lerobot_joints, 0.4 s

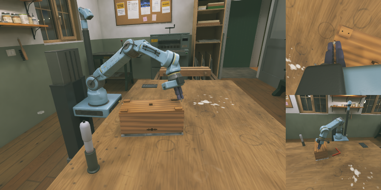R joints 6 50 -41 64 12 57 -6, 689 -337 182, 30 -36 -88, -77 -64 0, 6. Torso joints 405. Base. Camera 661 -1092 479, -20 91 -35, 98 19 -5
{"j1.pos": 6.0, "j2.pos": 49.6, "j3.pos": -40.9, "j4.pos": 64.4, "j5.pos": 11.5, "j6.pos": 56.6, "j7.pos": -6.4, "grip.pos": 8, "t1.pos": 404.7, "forward.pos": 0.0, "left.pos": 0.0, "turn_left.pos": 0.0}

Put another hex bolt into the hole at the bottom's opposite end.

{"j1.pos": 5.7, "j2.pos": 50.4, "j3.pos": -40.2, "j4.pos": 66.8, "j5.pos": 13.1, "j6.pos": 52.9, "j7.pos": -5.6, "grip.pos": 0, "t1.pos": 404.7, "forward.pos": 0.0, "left.pos": 0.0, "turn_left.pos": 0.0}
